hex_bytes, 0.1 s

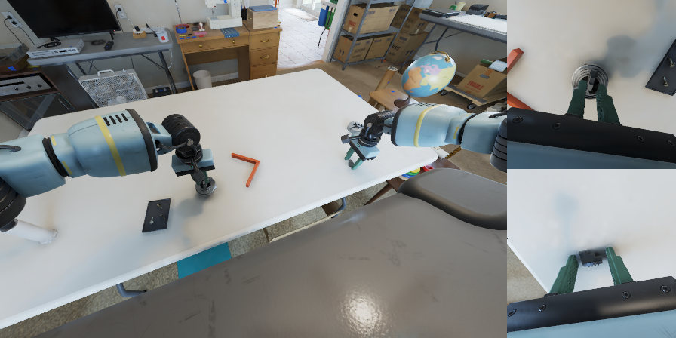R 422 565 463, 0 100 0, -22 0 98, 45. L -174 482 315, 0 100 0, -97 0 -24, 17. Base. Head -20 53. Camera 580, 0 80 60, 100 0 0

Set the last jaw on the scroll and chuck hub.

800800800800800800F53800800800800800800D80800800800800800
